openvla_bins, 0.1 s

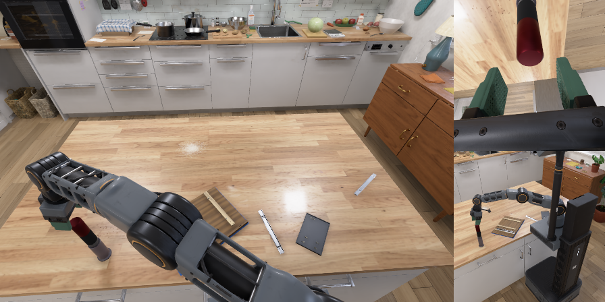R -448 181 628, -25 72 65, 6 68 -73, 62. Base. Camera 829, 0 -73 -68

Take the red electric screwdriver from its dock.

128 129 129 128 127 129 167 128 128 128
